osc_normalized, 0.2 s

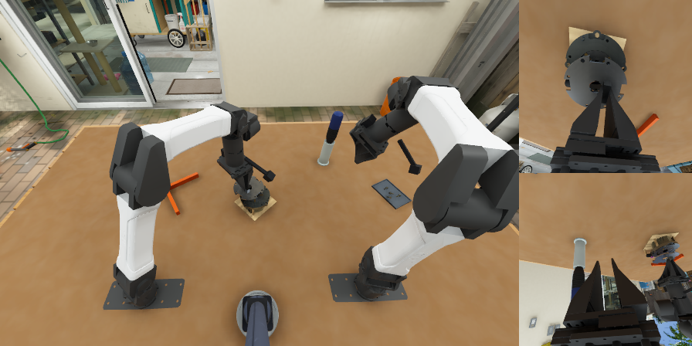R 371 -324 942, 31 39 -87, -78 63 0, 21. L 340 32 854, -1 1 -100, -66 75 1, 10. Camera -82 -2 1403, 66 -2 -75, -3 -100 0

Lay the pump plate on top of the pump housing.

[0.000, 0.000, 0.000, 0.000, 0.000, 0.000, 0.45, -0.030, -0.066, -0.009, 0.002, -0.004, 0.035, 1.00]
